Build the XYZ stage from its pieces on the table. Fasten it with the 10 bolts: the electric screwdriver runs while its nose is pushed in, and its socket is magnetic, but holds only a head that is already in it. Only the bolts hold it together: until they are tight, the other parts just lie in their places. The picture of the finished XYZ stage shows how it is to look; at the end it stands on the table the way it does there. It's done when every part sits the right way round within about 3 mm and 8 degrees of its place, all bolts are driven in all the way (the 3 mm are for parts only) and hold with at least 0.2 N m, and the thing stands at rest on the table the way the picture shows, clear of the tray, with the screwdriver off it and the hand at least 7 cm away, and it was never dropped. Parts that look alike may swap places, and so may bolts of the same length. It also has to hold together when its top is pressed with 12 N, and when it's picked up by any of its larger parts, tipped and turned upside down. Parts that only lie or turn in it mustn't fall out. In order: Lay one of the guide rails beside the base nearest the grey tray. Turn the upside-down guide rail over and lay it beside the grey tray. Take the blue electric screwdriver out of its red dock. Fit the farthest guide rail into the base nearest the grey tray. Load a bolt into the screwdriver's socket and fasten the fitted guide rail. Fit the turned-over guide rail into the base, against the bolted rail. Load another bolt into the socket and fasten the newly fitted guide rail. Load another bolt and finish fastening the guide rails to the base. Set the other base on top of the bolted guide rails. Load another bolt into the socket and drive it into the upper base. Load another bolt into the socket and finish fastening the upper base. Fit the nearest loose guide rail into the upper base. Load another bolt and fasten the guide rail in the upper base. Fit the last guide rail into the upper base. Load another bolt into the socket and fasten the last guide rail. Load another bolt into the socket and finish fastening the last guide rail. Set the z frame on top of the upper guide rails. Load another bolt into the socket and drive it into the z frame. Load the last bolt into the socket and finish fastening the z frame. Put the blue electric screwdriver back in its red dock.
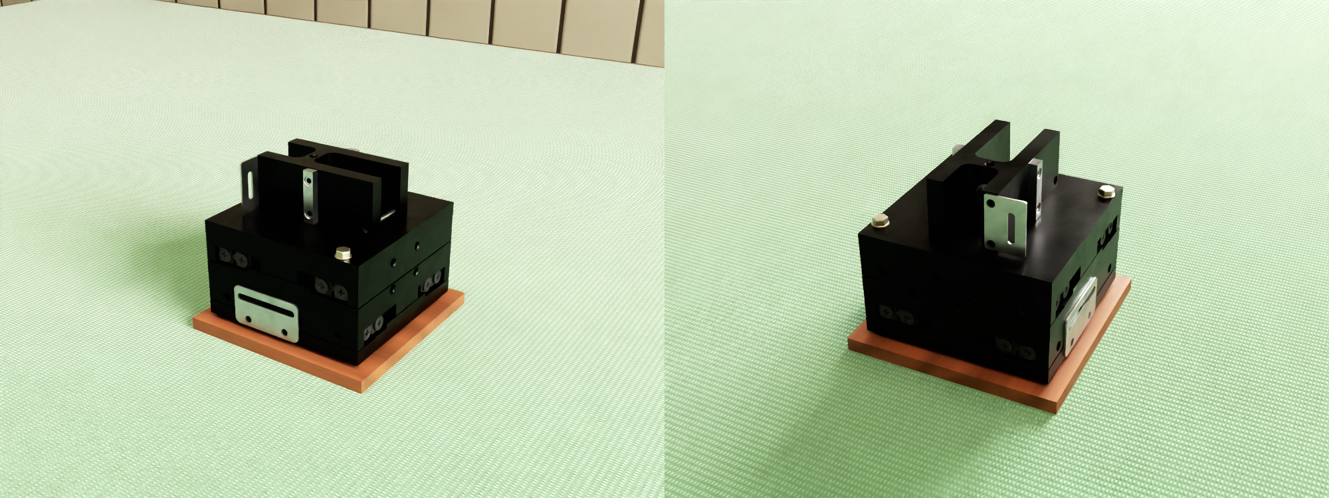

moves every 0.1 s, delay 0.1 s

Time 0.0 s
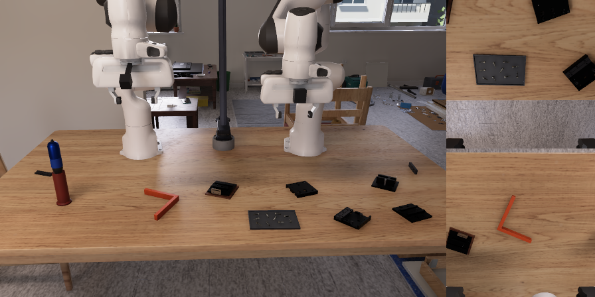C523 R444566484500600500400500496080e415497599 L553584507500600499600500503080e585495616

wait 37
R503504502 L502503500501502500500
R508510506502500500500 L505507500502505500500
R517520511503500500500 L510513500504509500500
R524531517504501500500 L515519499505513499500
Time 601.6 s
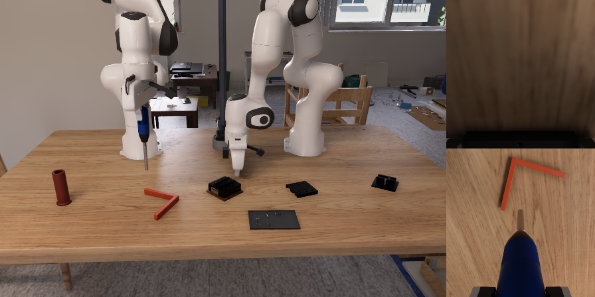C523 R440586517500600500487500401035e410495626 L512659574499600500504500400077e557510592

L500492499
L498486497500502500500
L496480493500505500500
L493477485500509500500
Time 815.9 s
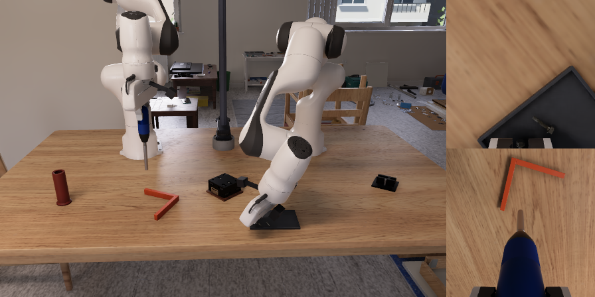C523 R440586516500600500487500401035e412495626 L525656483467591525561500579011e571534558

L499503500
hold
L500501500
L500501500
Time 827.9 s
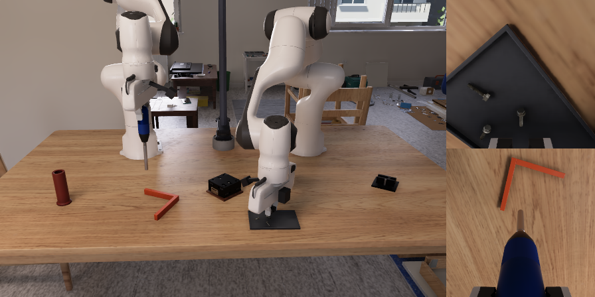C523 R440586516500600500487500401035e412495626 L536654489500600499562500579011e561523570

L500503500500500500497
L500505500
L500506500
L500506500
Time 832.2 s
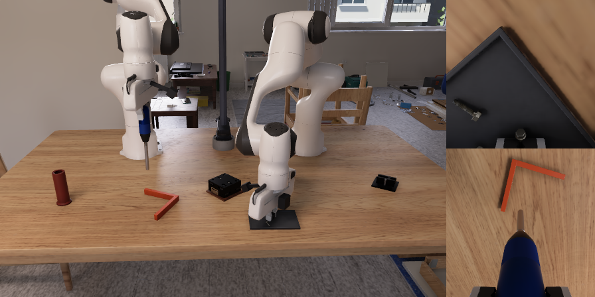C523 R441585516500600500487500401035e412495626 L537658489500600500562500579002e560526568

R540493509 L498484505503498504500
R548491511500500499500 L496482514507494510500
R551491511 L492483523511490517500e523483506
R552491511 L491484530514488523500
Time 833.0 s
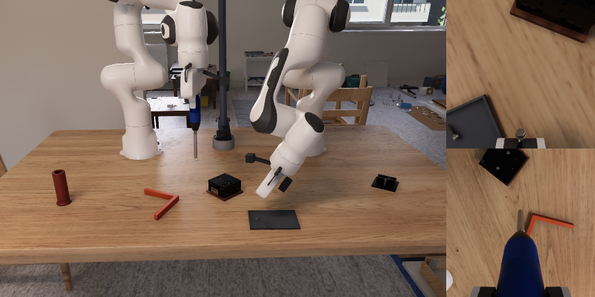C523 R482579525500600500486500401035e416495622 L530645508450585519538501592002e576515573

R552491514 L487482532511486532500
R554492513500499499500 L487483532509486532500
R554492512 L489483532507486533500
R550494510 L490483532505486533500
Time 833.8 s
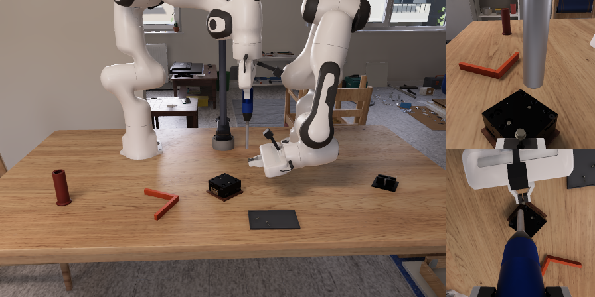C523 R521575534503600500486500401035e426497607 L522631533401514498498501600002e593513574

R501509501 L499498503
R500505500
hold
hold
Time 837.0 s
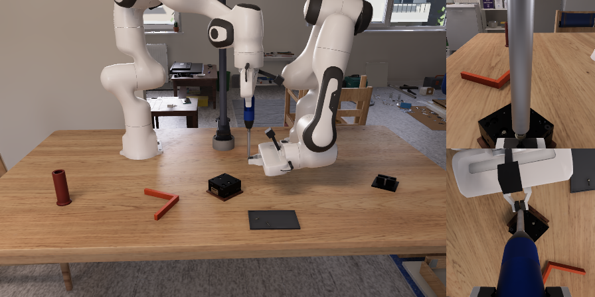C523 R521582535503600500486500401035e427497605 L521630535400508497497500600002e595514572

R500501500
R500501500
R499501500 L500499500
hold
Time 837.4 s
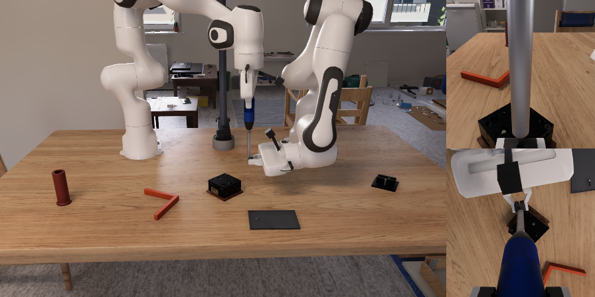C523 R521582535503600500486500401035e428498605 L521631535400508497497500600002e595514572

R500501499
R501501499
hold
R501501500
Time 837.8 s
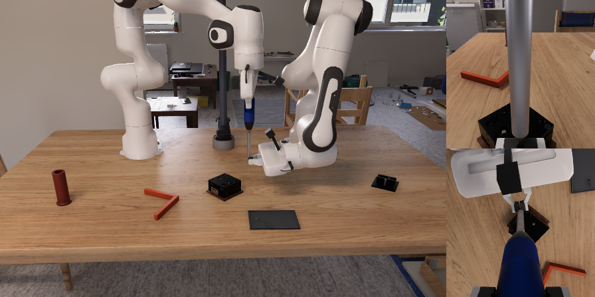C523 R521582534503600500486501401035e428498604 L521631535400508497497500600002e595514572

R502501501
R501501502
hold
R499500501
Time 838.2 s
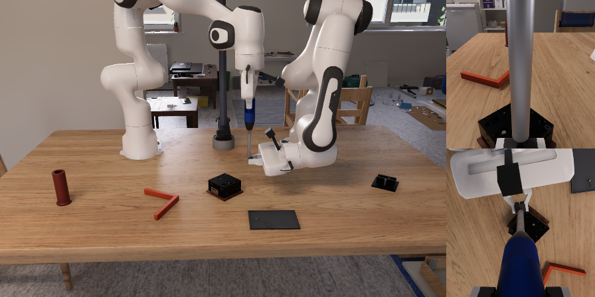C523 R522583535503600499486500401035e428498604 L521630535400508497497500600003e594514572

hold
R499500500
R500501499
R500503499
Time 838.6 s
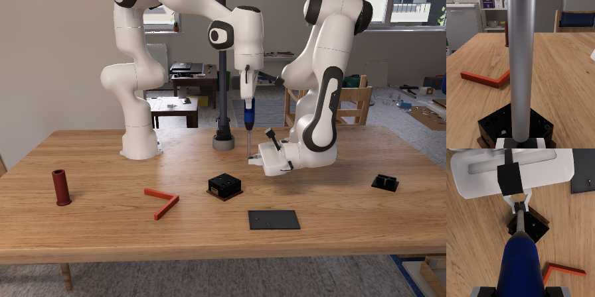C523 R521583535504600499486500401035e428498605 L521630535400508497497500600002e594514572

R500505499
R500506500
R500505500
R500504500
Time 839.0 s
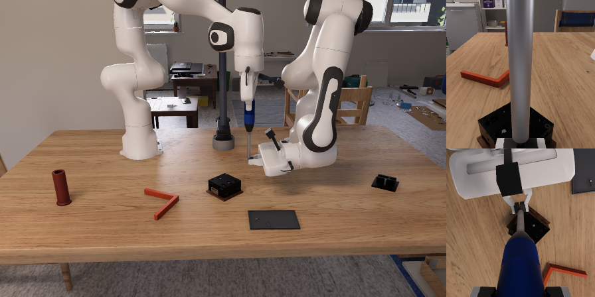C523 R522584535503600500486500401035e428498604 L521631535400508497497500600003e595514572

L500498500
R500501500
R499500500
R499499500
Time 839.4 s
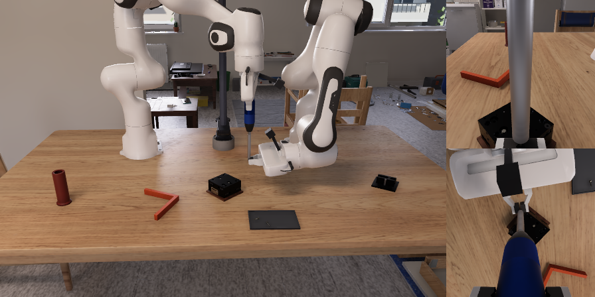C523 R522584534503600500486500401035e428498604 L521631535400508497497500600003e595514572

R499499500
hold
hold
hold
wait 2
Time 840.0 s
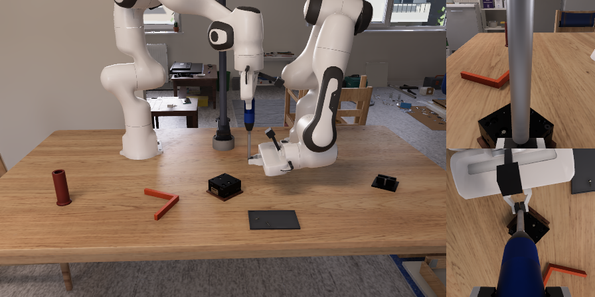C523 R521583535504600500486500401035e428498604 L521630535400508497497500600002e595514572

hold
hold
hold
hold
hold
R500501500
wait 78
L500499500500500500510
hold
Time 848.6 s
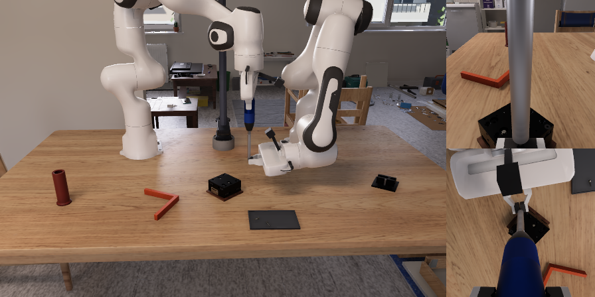C523 R522583535504600500486500401035e428498604 L521630535400508497497500600002e595514572

hold
hold
hold
L500501500
hold
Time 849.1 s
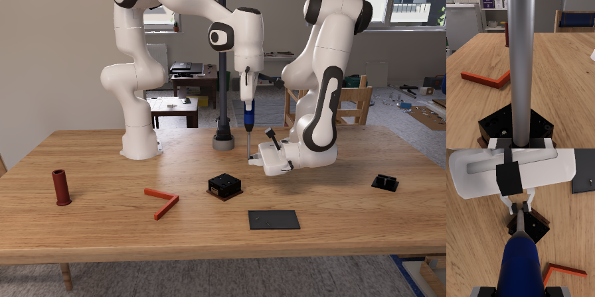C523 R521584535503600500486500401035e428498604 L521630535400508497497500600012e594514572

hold
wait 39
R500498500
R500495500 L500501501
R500491500 L500502501
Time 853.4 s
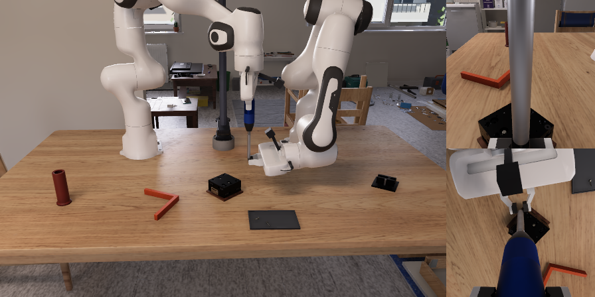C523 R521583535503600500486500401035e428498604 L521630535400508497497500600012e594514572

R500487500 L500504501
R498487499 L500504499
R492492496 L500505497500500497500
R484501492 L499505494500500492488
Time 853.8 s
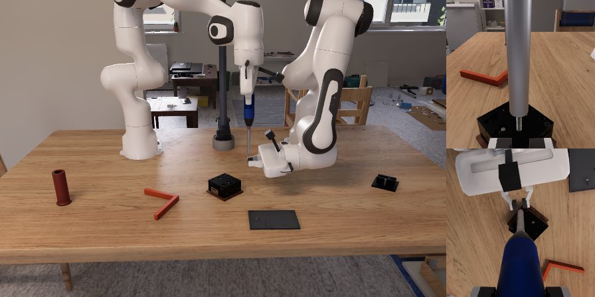C523 R521579534503600500486500401035e427497606 L521632535400508497497500600012e595515571

R474515486501500500500 L498504490500500487500
R467526481502500500500 L498503487500500484500
R463532479 L497503489501500486500
R467530482502500500500 L498502493500500490500
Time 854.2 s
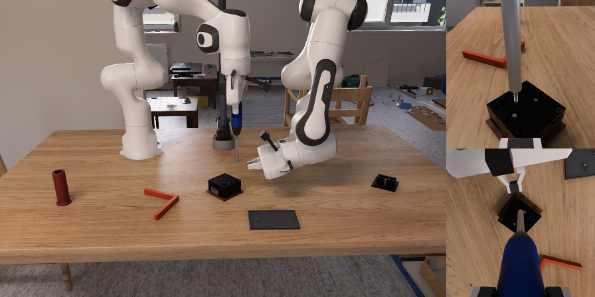C523 R509587528503600502487502401035e425497606 L521634530404527497497500600000e591512575

R475526486 L499501497500500495500
R484520491
R493513496
R499508499
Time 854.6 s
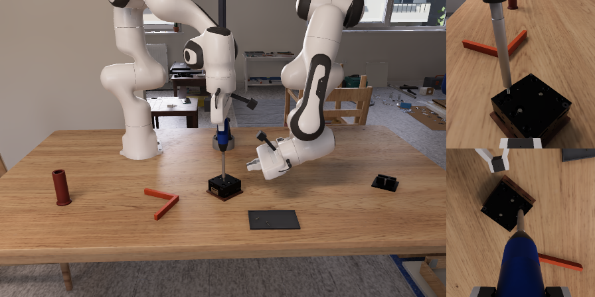C523 R500597522504600503487504401035e425497602 L520634529406533497497500600000e589510577

R501503500
hold
hold
R500499500
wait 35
R500500500
R500502500
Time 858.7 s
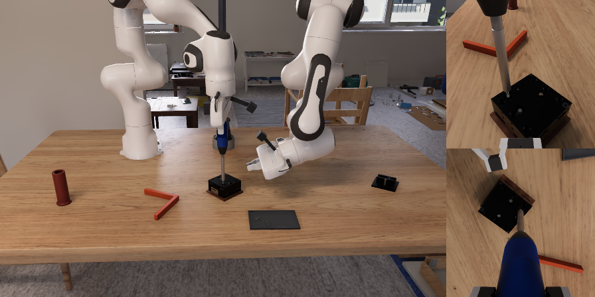C523 R500599522503600503487503401035e425498601 L520634529406533497497500600000e589510577

R500503500
R500502500
R500501500
R500502500
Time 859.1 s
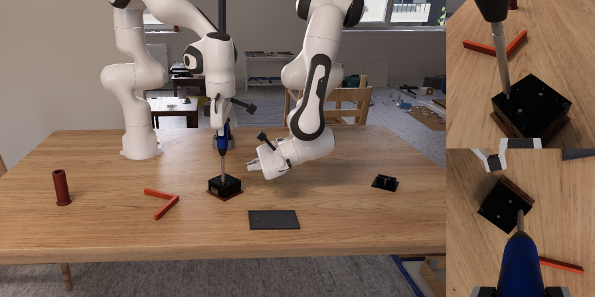C523 R500600522503600503487503401035e425498601 L520634529406533497497500600000e589510577

R500502500
R499502500
hold
R499500499
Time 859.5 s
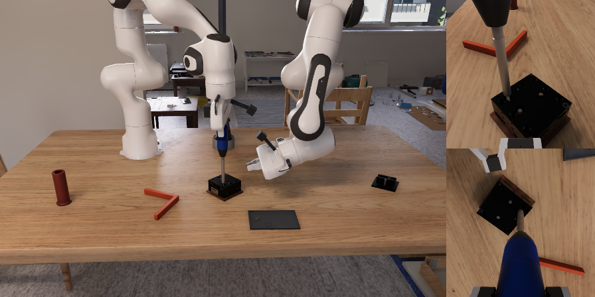C523 R500601522503600503487503401035e425498600 L520634529406533497497500600000e589510577

R500499498
R501499499
R502499500
R502499501
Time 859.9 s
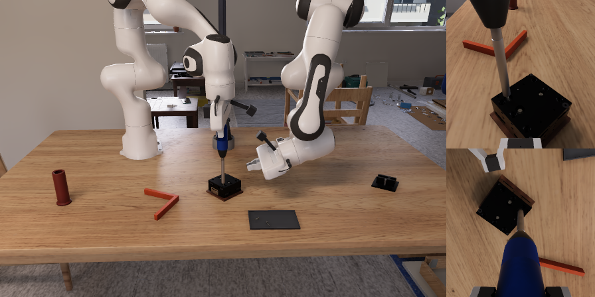C523 R500602522504600503486504401035e426498600 L520634529406533497497500600000e589510577

R501499502
R500499502
R499499502
hold
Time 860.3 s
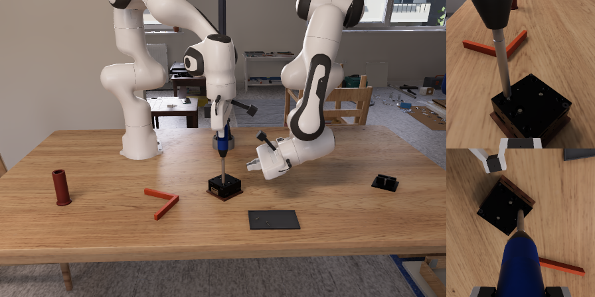C523 R500602522503600503487503401035e426498600 L520634529406533497497500600000e589510577

R498500500
R498500498
hold
R501499499
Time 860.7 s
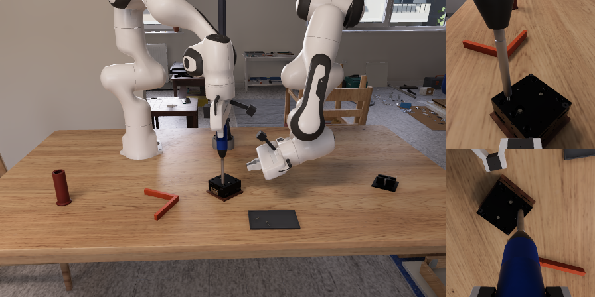C523 R499602522504600503487503401035e425498600 L520634529406533497497500600000e589510577

R502500500
hold
hold
R500500500
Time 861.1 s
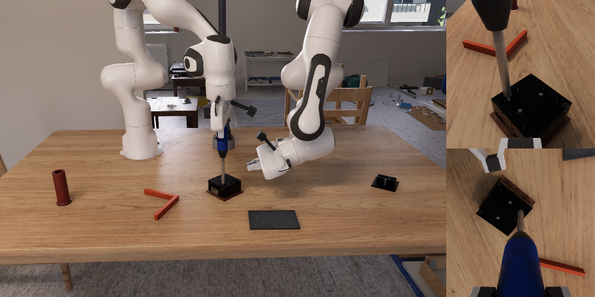C523 R500602522503600503487503401035e426498600 L520634529406533497497500600000e589510577

hold
hold
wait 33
L498501500
L494503500
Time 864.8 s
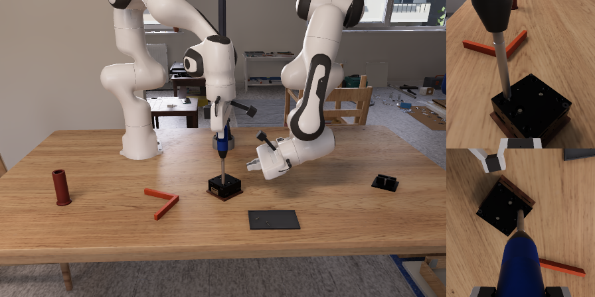C523 R500602522503600503487503401035e426498599 L520634529406533497497500600000e589510577

L487506500
L481510500
L478512500
L476512500
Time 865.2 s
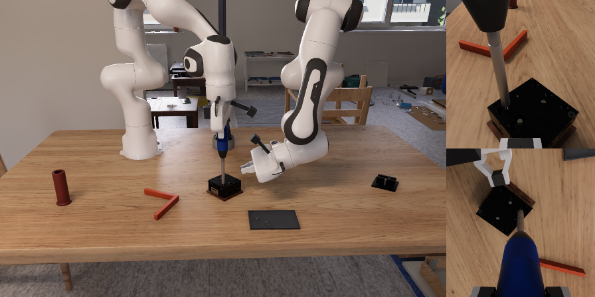C523 R500602522503600503487503401035e426498600 L514638529406533497497500600000e587513574

L479512499
L483512500
L490510500
L494506500
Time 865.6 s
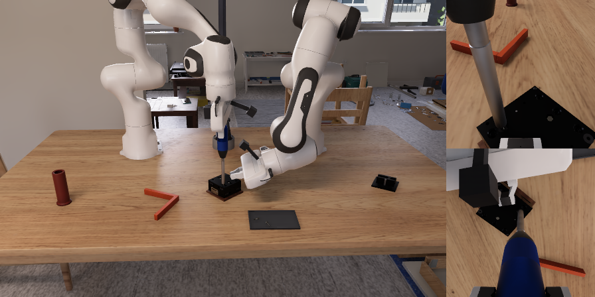C523 R500602522503600503487503401035e426498600 L506643529405533497497500600000e584518568

L498504499
L499503499
hold
L500501500
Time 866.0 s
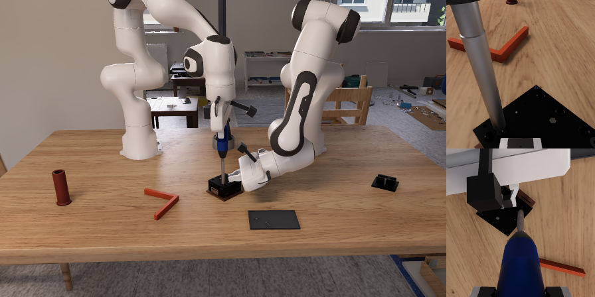C523 R500602522503600503487503401035e426498600 L505644528406533497497500600000e583520566

L500501500
L500502500
hold
hold
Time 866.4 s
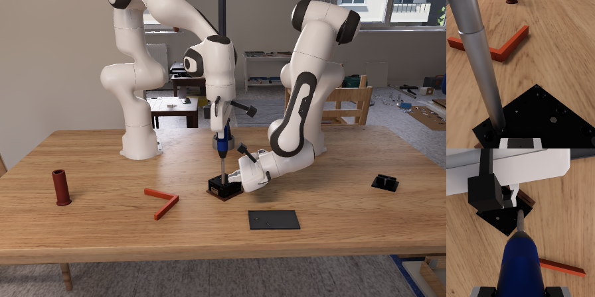C523 R500602522503600503487503401035e426498599 L505645528406533497497500600000e583520566

L500501500
hold
L500501500
hold
L500501500
L500502500
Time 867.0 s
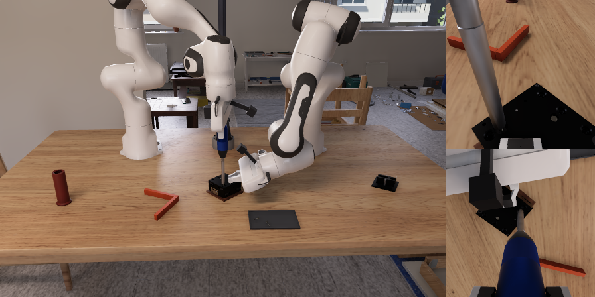C523 R500602522503600503487503401035e426498599 L504645528406533497497500600000e583521565

hold
L500502500
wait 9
L501503500
hold
hold
L501504499
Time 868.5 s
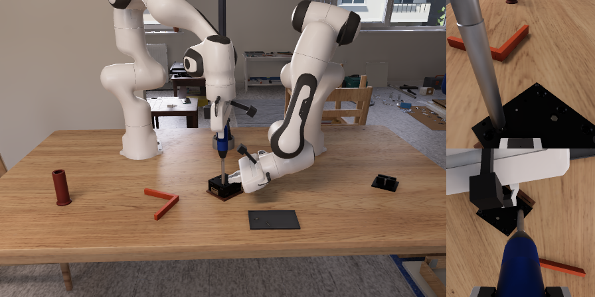C523 R500602522503600503487503401035e426498599 L504646528405532497497500600000e583521565

hold
hold
hold
hold
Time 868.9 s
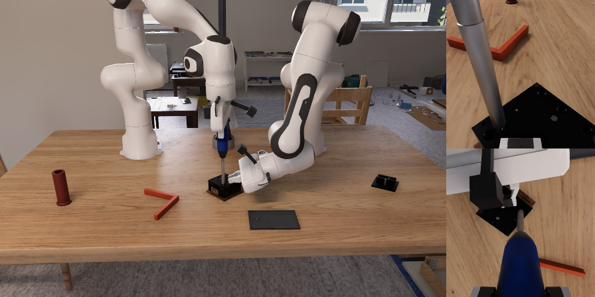C523 R500602522503600503487503401035e426498599 L504646528405532497497500600000e583521565

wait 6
R500502500
R500505500
R500506500
R500506500
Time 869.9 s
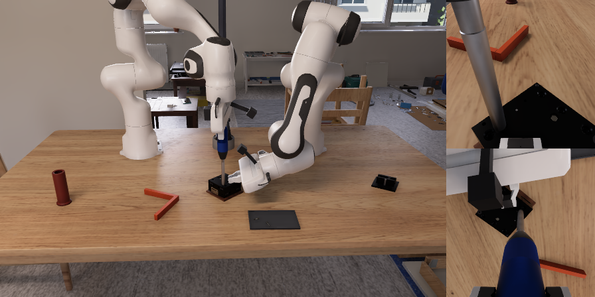C523 R500603522503600503487504401035e426498599 L504646528405532497497500600000e583521565

R500507500
hold
hold
hold
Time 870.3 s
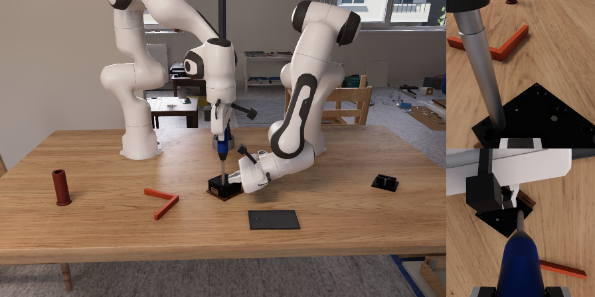C523 R500604522503600503487504401035e426499598 L504646528405532497497500600000e583521565

R499505501
hold
hold
hold
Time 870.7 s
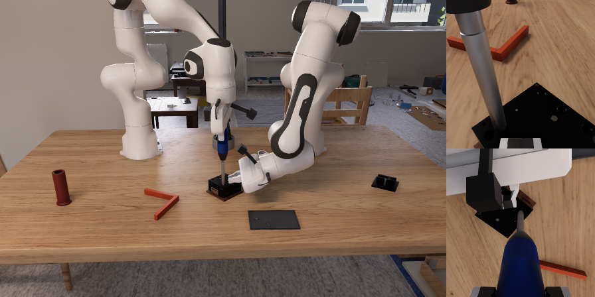C523 R500604522503600503487504401035e426499598 L504646528405532497497500600000e583521565

hold
hold
R500505500
hold
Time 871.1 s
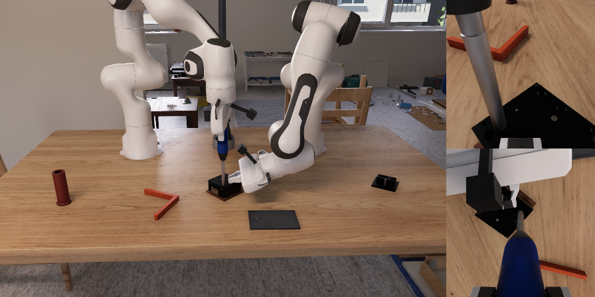C523 R500604522503600503487504401035e426499598 L504646528405532497497500600000e583521565

R499506500
hold
hold
hold
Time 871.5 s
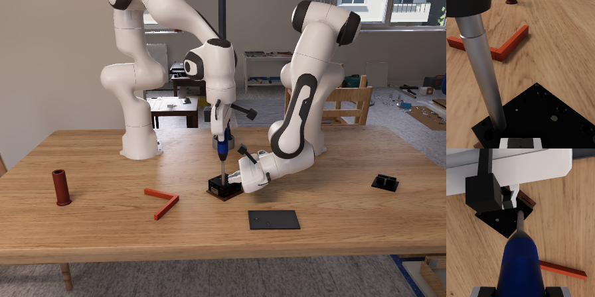C523 R500605522503600504487504401035e426499598 L504646528405532497497500600000e583521565

R500505501
hold
hold
R499506500
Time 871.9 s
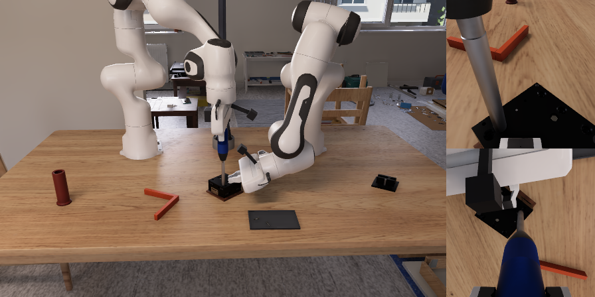C523 R500605522503600503487504401035e426499598 L504646528405532497497500600000e583521565

hold
hold
hold
hold
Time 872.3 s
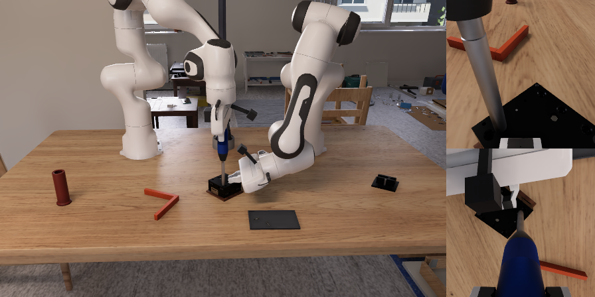C523 R500605522503600504487504401035e426499598 L504646528405532497497500600000e583521565

R499506501
hold
hold
hold
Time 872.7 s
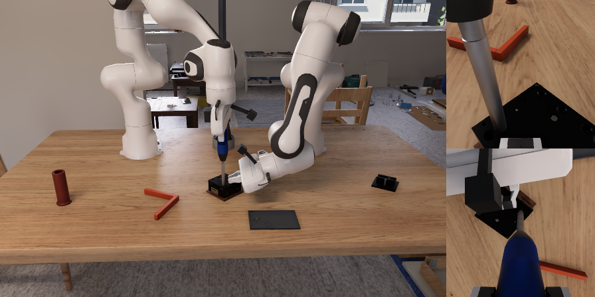C523 R500605522503600503487504401035e426499598 L504646528405532497497500600000e583521565

hold
hold
hold
hold
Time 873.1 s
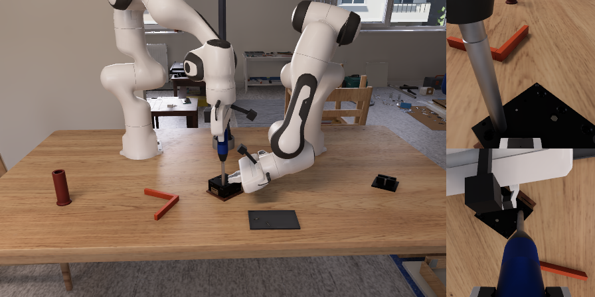C523 R500605522503600503487504401035e426499598 L504646528405532497497500600000e583521565

hold
R500505500
hold
hold
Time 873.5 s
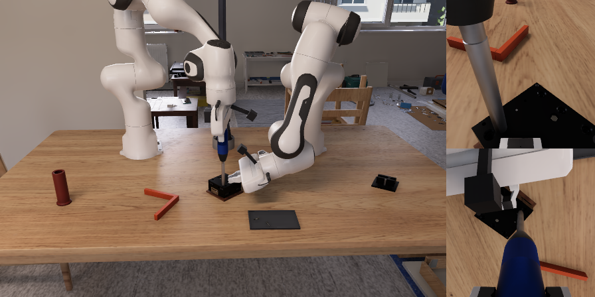C523 R500605522503600504487504401035e426499598 L504646528405532497497500600000e583521565

R499506501
hold
hold
hold
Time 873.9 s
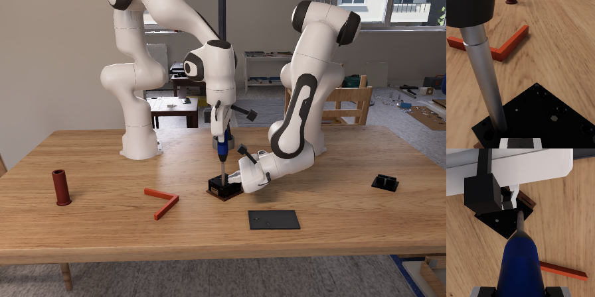C523 R500605522503600503487504401035e426499598 L504646528405532497497500600000e583521565

hold
hold
R500506500
hold
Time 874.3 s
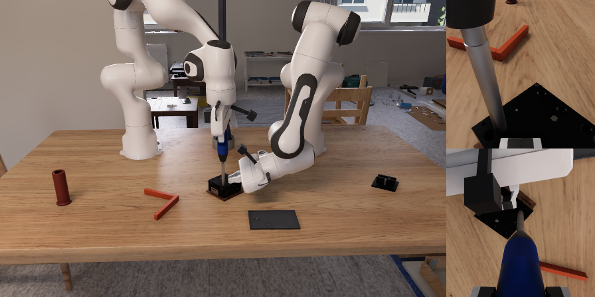C523 R500606522503600503487504401035e426499598 L504646528405532497497500600000e583521565

hold
hold
hold
hold
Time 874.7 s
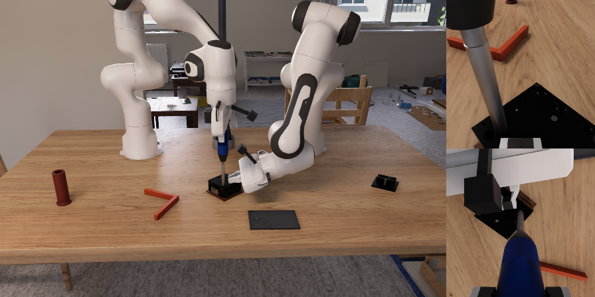C523 R500606522503600504487504401035e426499597 L504646528405532497497500600000e583521565

hold
hold
hold
hold
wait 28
